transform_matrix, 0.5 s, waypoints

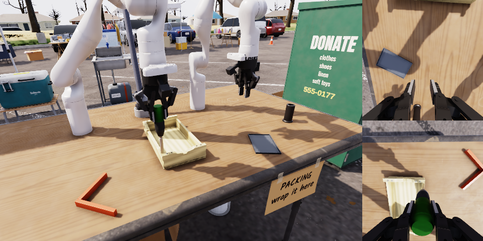R 514 -57 216, -4 2 -100, 0 -100 -2, 33. L 429 359 200, -2 1 -100, -100 -1 2, 30. Camera 1073 -218 460, -83 35 -43, 41 91 -4
right matrix: 0.999 -0.003 -0.036 0.514 -0.002 -1.000 0.020 -0.057 -0.036 -0.019 -0.999 0.216; gripper: 0.033
left matrix: 0.012 -1.000 -0.020 0.429 -1.000 -0.013 0.014 0.359 -0.014 0.020 -1.000 0.200; gripper: 0.030

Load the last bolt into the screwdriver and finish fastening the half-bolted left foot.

right matrix: 0.999 -0.003 -0.045 0.512 -0.003 -1.000 0.011 -0.057 -0.045 -0.011 -0.999 0.210; gripper: 0.000
left matrix: 0.012 -1.000 -0.020 0.429 -1.000 -0.012 0.014 0.359 -0.014 0.020 -1.000 0.200
